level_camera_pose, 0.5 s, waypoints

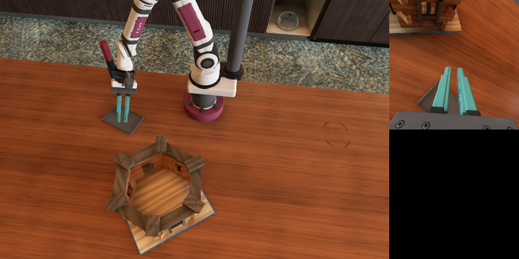R -255 794 543, -15 81 -57, -94 -29 -16, 12. Camera 936, 0 85 53, 100 0 0
R436699386485581443406471484012

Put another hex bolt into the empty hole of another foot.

R425717421468563429407491535012
